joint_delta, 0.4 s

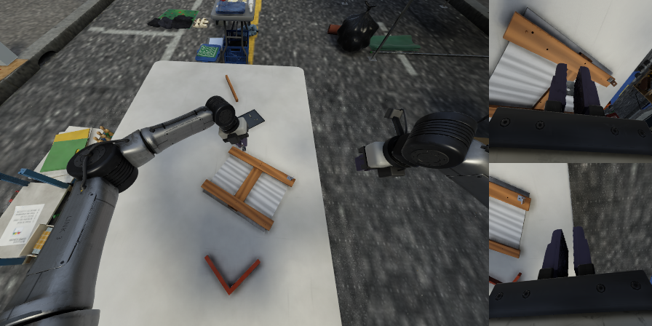R joints 63 68 -51 128 79 -99 54, 433 -330 245, 26 1 -97, 0 -100 -1, 11. L joints 77 19 -84 77 91 -70 54, 599 9 115, 0 -38 -93, -1 -93 38, 13. Torso joints 272. Base. Head 0 62. Camera 224 0 642, 47 0 -88, 0 -100 0

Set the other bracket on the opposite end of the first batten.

R496501498500496505499500 L508475484404520436753487 T504 B500500500 E499500
